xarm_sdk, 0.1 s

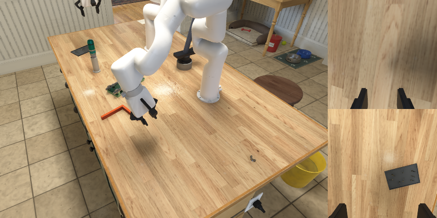R 422 -499 270, -1 0 -100, 100 9 -1, 89. L 471 423 105, -29 15 -94, 95 14 -27, 42. Camera 769 1074 771, -38 -65 -66, -87 50 0
right.set_servo_cartesian([422.1, -499.4, 270.3, -179.7, -0.1, 95.1])
right.set_gripper_position(850)
left.set_servo_cartesian([471.1, 422.7, 105.1, -163.9, -10.7, 95.5])
left.set_gripper_position(397)

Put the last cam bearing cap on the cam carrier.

right.set_servo_cartesian([422.1, -499.5, 270.3, -179.7, -0.1, 95.1])
left.set_servo_cartesian([463.6, 469.9, 106.4, -163.6, -16.0, 102.6])
left.set_gripper_position(358)
